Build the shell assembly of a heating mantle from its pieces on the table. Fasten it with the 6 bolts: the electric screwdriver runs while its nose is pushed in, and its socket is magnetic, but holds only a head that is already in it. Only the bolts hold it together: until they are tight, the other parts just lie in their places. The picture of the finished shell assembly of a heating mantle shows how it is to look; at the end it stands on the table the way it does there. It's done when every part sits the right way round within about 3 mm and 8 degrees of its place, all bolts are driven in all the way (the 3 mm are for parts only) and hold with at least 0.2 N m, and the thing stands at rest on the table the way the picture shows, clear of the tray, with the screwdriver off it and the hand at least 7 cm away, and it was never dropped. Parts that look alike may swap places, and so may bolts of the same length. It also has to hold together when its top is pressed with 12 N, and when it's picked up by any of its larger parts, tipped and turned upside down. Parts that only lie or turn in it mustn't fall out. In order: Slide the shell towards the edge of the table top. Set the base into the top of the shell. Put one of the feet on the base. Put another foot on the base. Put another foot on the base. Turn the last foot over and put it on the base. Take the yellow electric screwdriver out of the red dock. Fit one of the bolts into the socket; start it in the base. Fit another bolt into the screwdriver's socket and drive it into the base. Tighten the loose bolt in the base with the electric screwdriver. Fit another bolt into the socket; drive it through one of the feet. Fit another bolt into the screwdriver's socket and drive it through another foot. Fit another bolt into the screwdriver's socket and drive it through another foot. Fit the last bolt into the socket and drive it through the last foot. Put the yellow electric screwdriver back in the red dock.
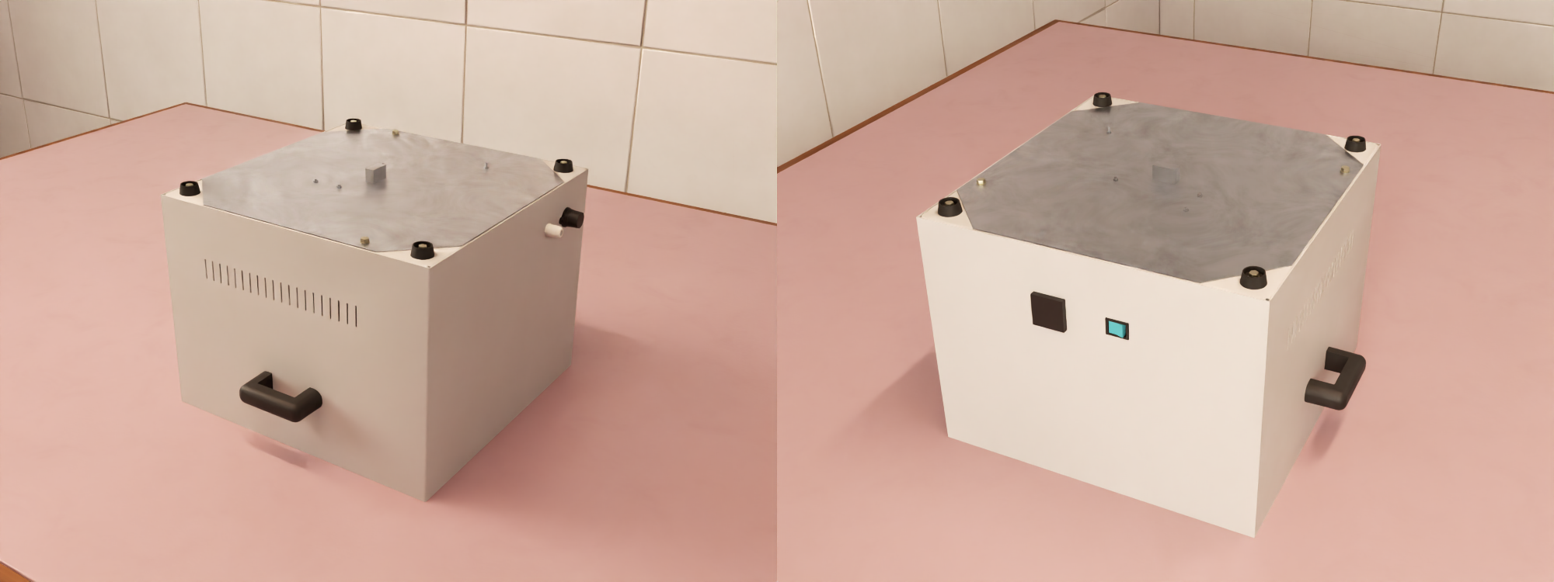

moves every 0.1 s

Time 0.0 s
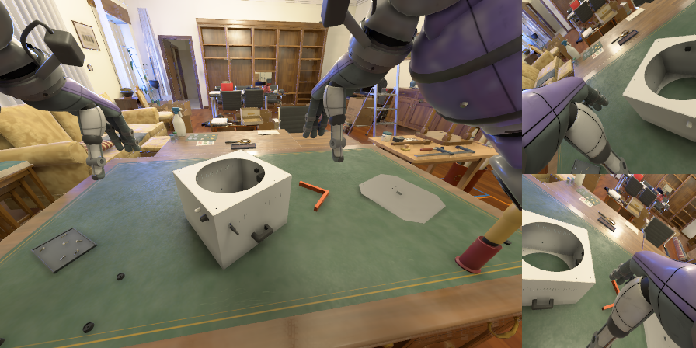C530 R527526327500600500487500599096t515488623i521606624m504606625r487607622e588526294 L432533326500600500514500401096t515512623i521394624m504394625r487393622e396539269 E492530

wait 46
R500499500 L500499500
R500495500e501494498 L500495500
R500488499e502486497 L500488499
R500481499e502478495 L500480499
R500475499501500500500e502473495 L500475499
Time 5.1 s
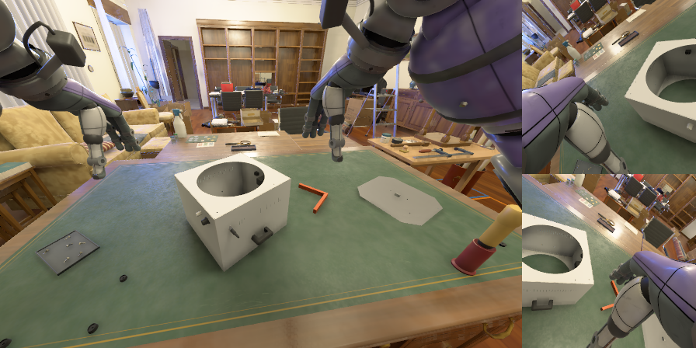C530 R526526328500600500487500599096t515488623i521606624m504606625r487607622e588525294 L432533327500600500514500401096t515512623i521394624m504394625r487393622e396539269 E492530

R500468500e502467494 L500469500501500500500e504472499
R501467500e501466494 L500468500e504471498
R501466500e501464494 L500466500e504468498
R500467500e501464494 L500466500e505468497
R500470500e501468494 L500470500e505472497
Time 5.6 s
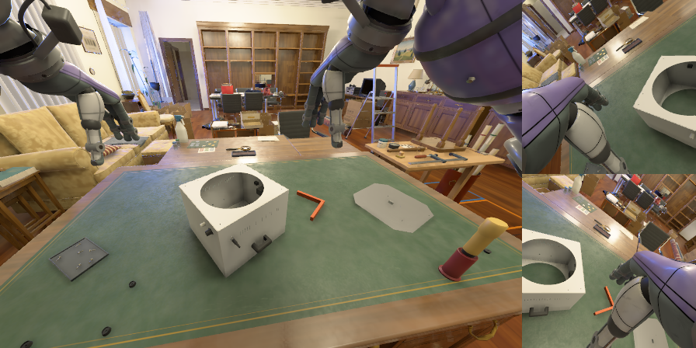C530 R526521331500600501486499599096t515488623i521606624m504606625r487607622e588519294 L431528330500600501514501401096t515512623i521394624m504394625r487393622e397535272 E492530

R500475500e501473495 L500475500e506476496
R500484501e501480496 L500484501e505483496
R500491501499500500500 L500491501
R499499501 L500499501499500500500
hold
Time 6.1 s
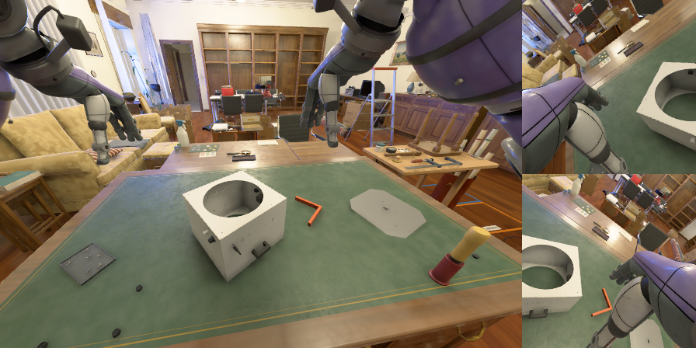C530 R526523333500600499486501599096t515488623i521606624m504606625r487607622e588519295 L431530332500600500514500401096t515512623i521394624m504394625r487393622e398537273 E492530

hold
hold
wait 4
L500500500
Lm500501500
Li498500500m500515500r500508501
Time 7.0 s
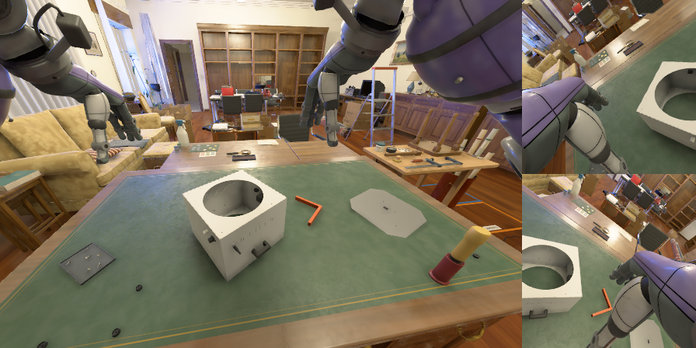C530 R526522333500600500486500599096t515488623i521606624m504606625r487607622e588519295 L431529332500600500514500401096t515512623i521394624m504394625r487393622e398536273 E492530

Li496500500m500547485r500538496
Li495500500m501556465r502563471
Li496500500m502544453r502555450
Lm502519463r503530453
Lr501506471
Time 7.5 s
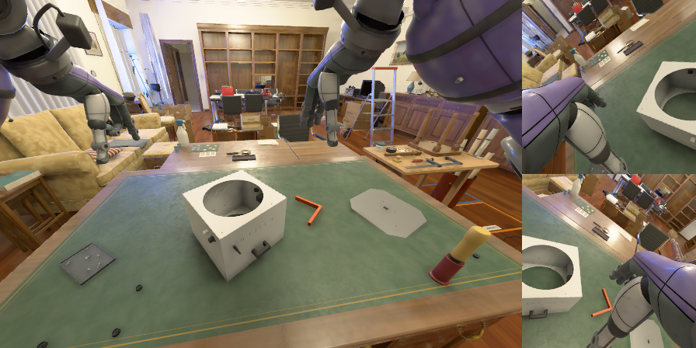C530 R526522333500600500486500599096t515488623i521606624m504606625r487607622e588519295 L431529332500600500514500401072t515512623i516395624m506455581r490460578e398536273 E492530

Lr500500490
Lm500500498r500499495
hold
hold
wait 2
Ri499500500m500493500r500499500
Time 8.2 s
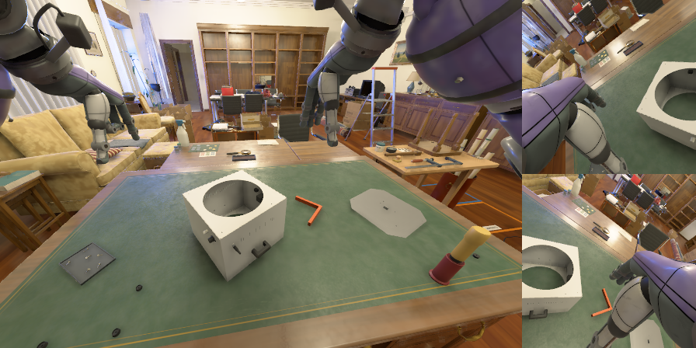C530 R526522333500600500486500599096t515488623i521606624m504606625r487607622e588519294 L431529332500600500514500401072t515512623i515395624m506456574r490460566e398536273 E492530

Ri497500500m500467494r500480501
Ri495500500m501444473r501448487
Ri495500500m502448456r502437457
Rm501470460r502456447
Rr502484459
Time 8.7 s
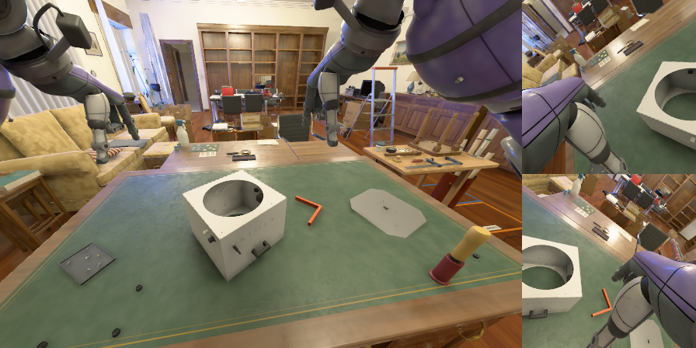C530 R526522333500600500487500599072t515488623i515605624m506544582r489540577e588519295 L431529332500600500514500401072t515512623i515395624m506456574r490460566e398536273 E492530

Rr501498485
Rm501500494r500500494
Rr500500497
hold
Rm500500499
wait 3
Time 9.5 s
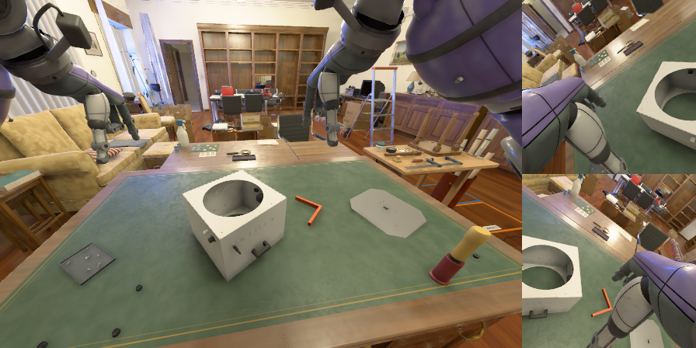C530 R526522333500600500486500599072t515488623i515605624m506544574r490540566e588519294 L431529332500600500514500401072t515512623i515395624m506456574r490460566e398536273 E492530

L500504500501501500500t500496501i500509501
L499514500503502501500t500490501i500515501e488507488
L497525500505504501500t500489501i500516497e479510478
R500499500 L496535499507506501500t500488500i500513490e475515469
L495540498508507502500t500490495i501513483
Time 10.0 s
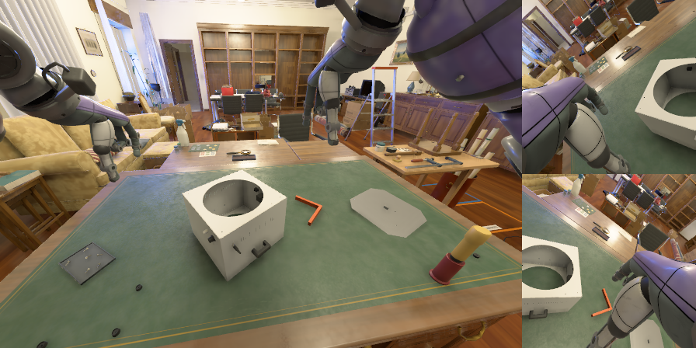C530 R526522333500600500486500599072t515488623i515605624m506544574r490540566e588519295 L430541332498600509507509401048t515499624i516416619m506456574r490460566e391541265 E492530

L496542498509507502500t500488488i501511486
L497542499508507502500t501488483i501510492
R500500500 L497535499507506501500t501490486i501510498
L497525499505505501500t501489492i501505500
L498512499t500489497i500504500
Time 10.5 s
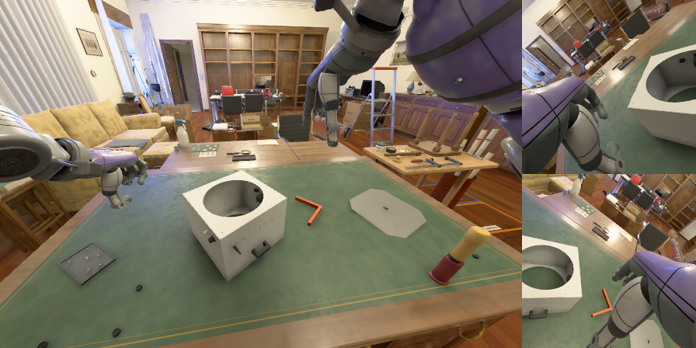C530 R526522333500600500486500599072t515488623i515605624m506544574r490540566e588519295 L428559332497598521496521402023t517481607i517430608m506456574r490460566e383552251 E492530

Lt499497499i500504499
Lt500495499i501509497m500500497r500500497
Lt501490497i503515494
Lt502485496i503514494m500500497r500500497
Lt500503501i499493503m500501500r500500499
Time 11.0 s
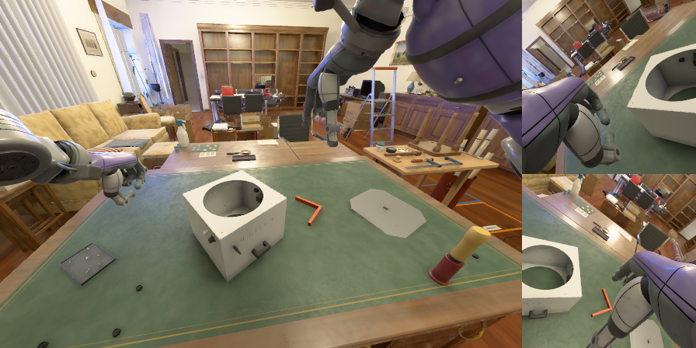C530 R526522333500600500487500599072t515488623i515605624m506544574r490540566e588519294 L428559332497598521496521402001t517466603i520446602m506456571r490460563e383552250 E492530

Lt500506502m500500502r500500503
hold
R499501500 Lt500502501m500500503
R497502499499499502500
R493505498498498504500 Lm500500501
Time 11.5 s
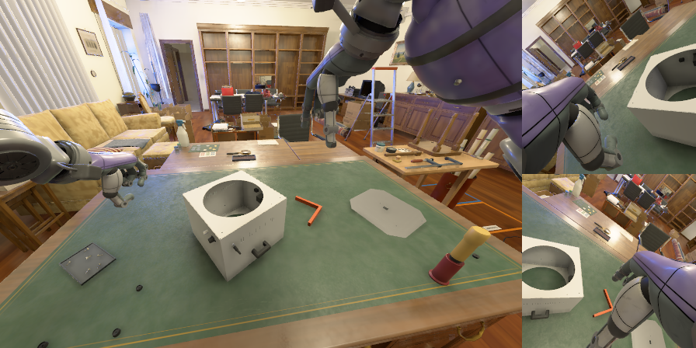C530 R525523333498600499486501599072t515488623i515605624m506544574r490540566e588520295 L428559332497598521496521402015t517474606i517432608m506457574r490460566e383552250 E492530

R489508497496497506500e503505499
R484512495495495509500
R481513493493495512500e505509498
R476514489491494515500e507509498 Le500497498
R473515486488494518500e507511498
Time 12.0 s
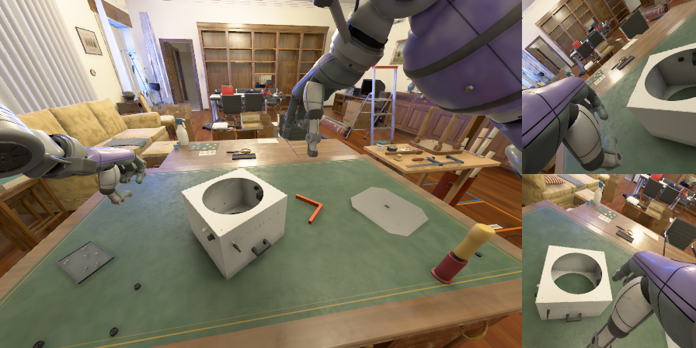C530 R514527328478597486476509597072t515488623i515605624m506544574r490540566e590522294 L428557332497598521496521402015t517474606i517432608m506457574r490460566e383553251 E492530

R470513482486494521500e509512496
R470515479482495523500e509517496
R468508475479496526500e509517495
R468503473476498528500e510518494 Le501502500
R471497474473500529500e511518493
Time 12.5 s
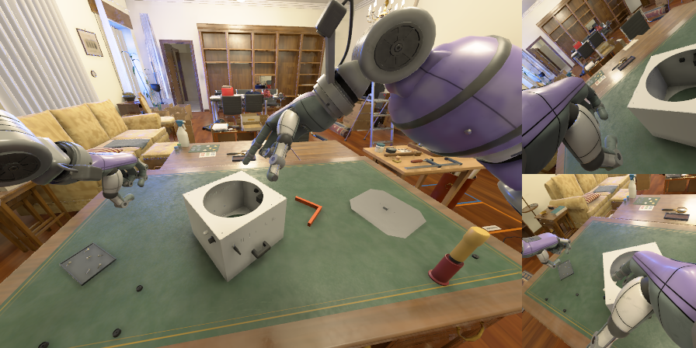C530 R496532315442567454461527588072t515488623i515605624m506544574r490540566e594531292 L428559332497598521496520402015t517474606i517432608m506457574r490460566e383552250 E492530

R474490476468502532500e512520492
R479482481464505532500e512519490
R485477489460508533500e513520488
R491473500457511533500e513518487
R498470514452513533500
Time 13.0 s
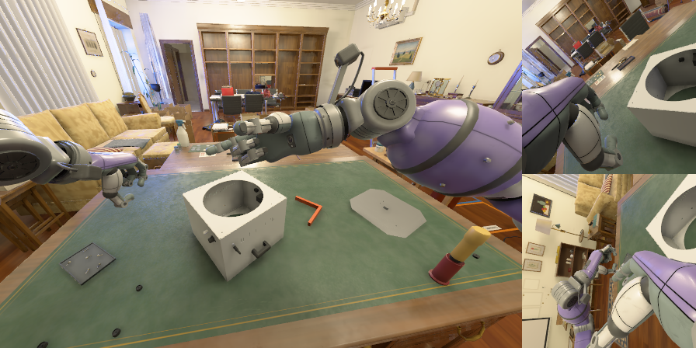C530 R487518310418485445447554565072t515488623i515605624m506544574r490540566e600540287 L428559332497598521496520402015t517474606i517432608m506457574r490460566e383553250 E492530

R505451527445514535500e506513493
R514438538438513536500
R523439547433509538500 L500500500
R531451553431506540500
R536469557432503541500
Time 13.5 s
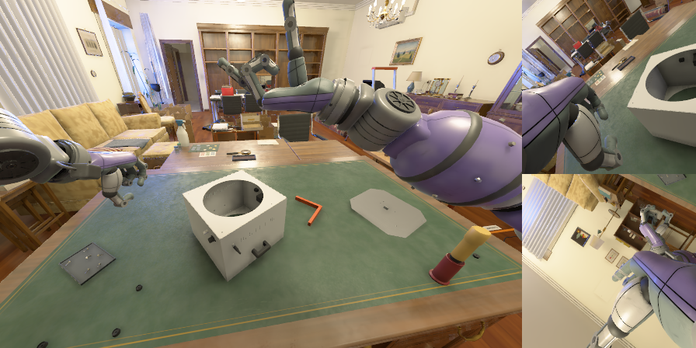C530 R499487335453416526414550508072t515488623i515605624m506544574r490540566e601544285 L428559332497598521496521402015t517474606i517432608m506457574r490460566e383553250 E492530

R539486556433500542500
R538504552435498543500e497510501
R535518547437498543500
R531528539440498543500
R526538530443499542500e498507500
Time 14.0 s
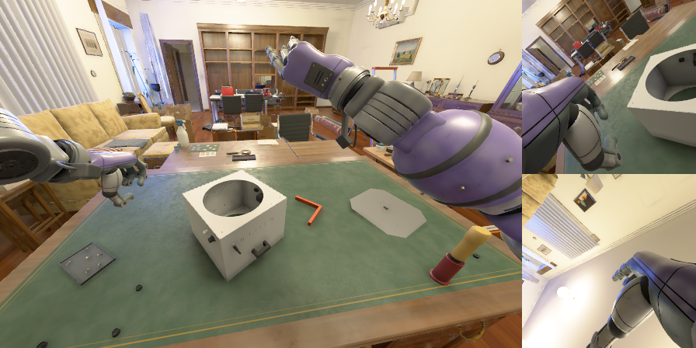C530 R519496362499478597406467491072t515488623i515605624m506544574r490540566e600548286 L428559332497598521496521402015t517474606i517432608m506457574r490460566e383553250 E492530

R522545522444501541500
R518548513448503537500e499504500
R515555506453507530500
R516561500456510522500
R515561493460511516500e503503496
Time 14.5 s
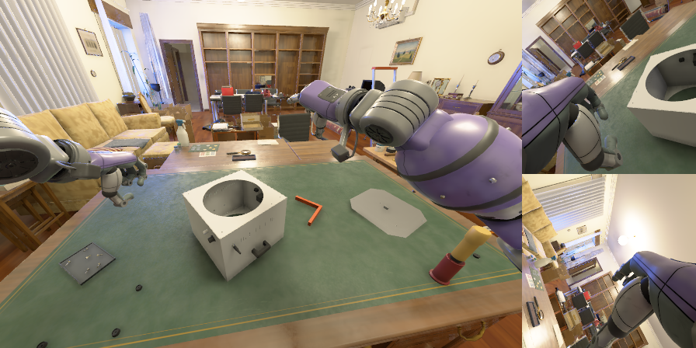C530 R528527365499560580440436548072t515488623i515605624m506544574r490540566e600552285 L428559332497598521496521402015t517474606i517432608m506457574r490460566e383553250 E492530

R515554487464512513500
R513549483467512511500
R512542482471511508500
R510536482475509506500
R509529482479508504500
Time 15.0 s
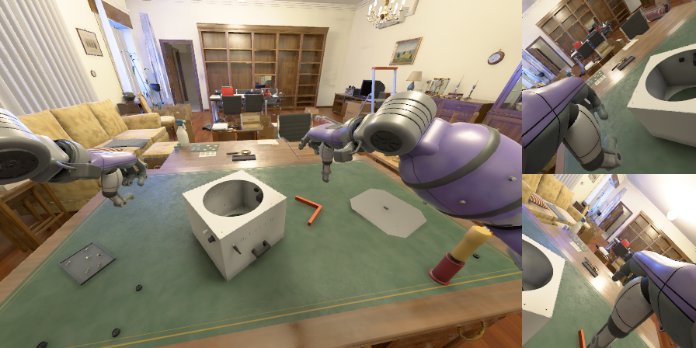C530 R534552354497592538462464585072t515488623i515605624m506544574r490540566e602553283 L428559332497598521496521402015t517474606i517432608m506457574r490460566e383553250 E492530

R507522484482507503500
R505516487487506502500
R504512491490504501500
R503507494494502500500
R501502498
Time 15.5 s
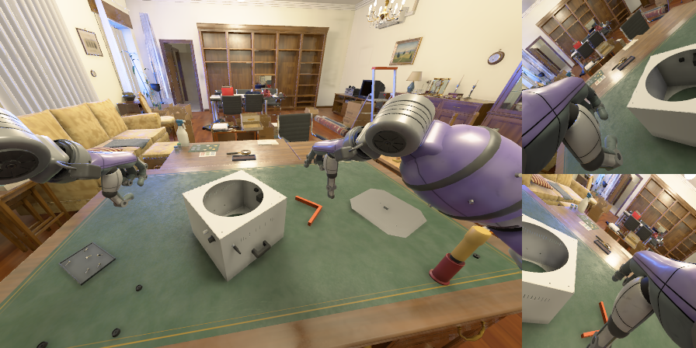C530 R536559348497598520470480593072t515488623i515605624m506544574r490540566e602554282 L428559332497598521496521402015t517474606i517432608m506457574r490460566e383553250 E492530

hold
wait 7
E505508
E516528
E529551
E535560
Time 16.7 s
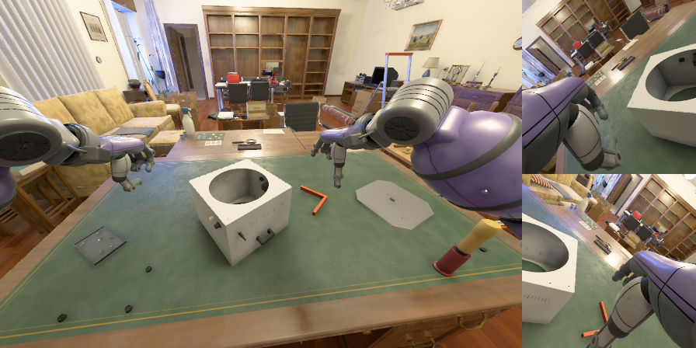C535 R542557347498598521474480594072t515488623i515605624m506544574r490540566e605552278 L433557336498598521491521403015t517474606i517432608m506457574r490460566e385551257 E494535

E528548
hold
hold
hold
hold
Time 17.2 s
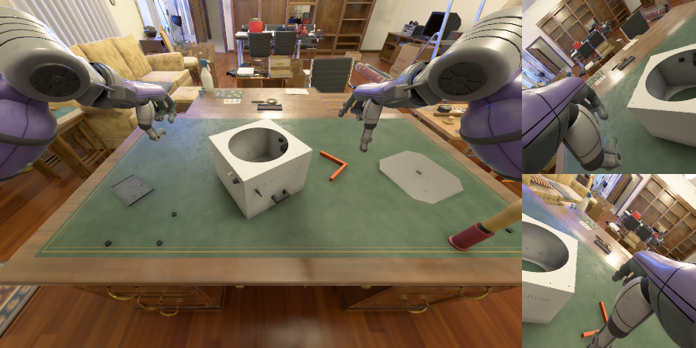C545 R554554344500598521484480597072t515488623i515605624m506544574r490540566e609548269 L444554344500598521482521404015t517474606i517432608m506457574r490460566e388548269 E500545

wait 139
B497496500
B491489500
B483481500
B478474500
B475470500
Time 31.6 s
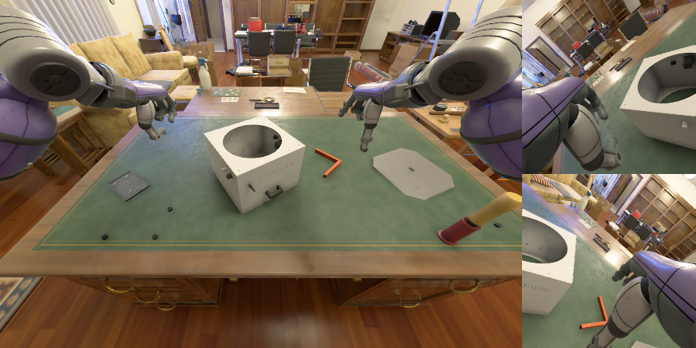C545 R554554344500598521484480597072t515488623i515605624m506544574r490540566e609548269 L444554344500598521481520404015t517474606i517432608m506457574r490460566e388548269 E500545

B475471500
B478474500
B484481500
B491489500
hold
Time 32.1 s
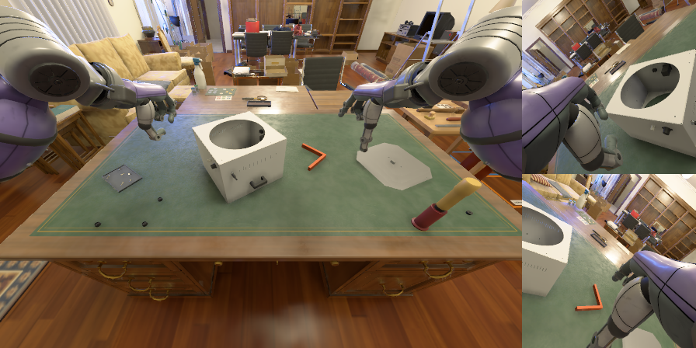C545 R553554344500598521484479596072t515488623i515605624m506544574r490540566e608549269 L444553344500598521482521404015t517474606i517432608m506457574r490460566e387548270 E500545

hold
hold
hold
hold
hold
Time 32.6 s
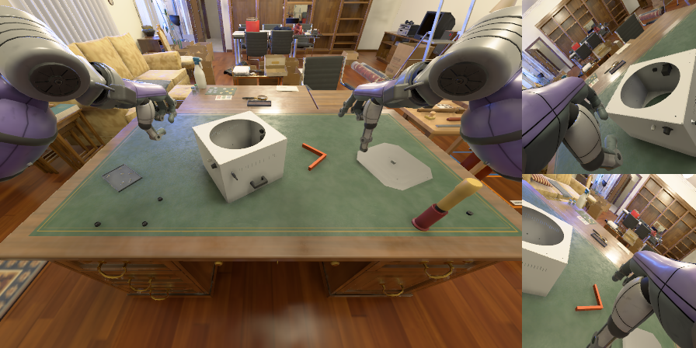C545 R554554344500598521484480597072t515488623i515605624m506544574r490540566e609548269 L444554344500598521482521404015t517474606i517432608m506457574r490460566e388548270 E500545

hold
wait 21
Lt506497502i500499500m500500501
Lt527484503i501495499m499497510r500499505
Lt544466495i502492498m499486523r499493518
Lt544450482i504492497m499471531r497478532
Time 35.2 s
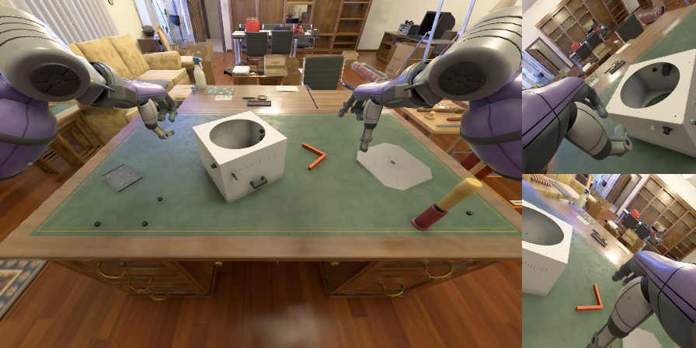C545 R554554344500598521484480597072t515488623i515605624m506544574r490540566e609548269 L444554344500598521482521404006t542461610i518427607m505454585r490459572e388548269 E500545

Lt523443469i503494498m500468525r497466533
Lt506459475i502496499r498470521
Lt499480485i502497500m500487505
Lt495493495m500491502r500492502
Lt496498500
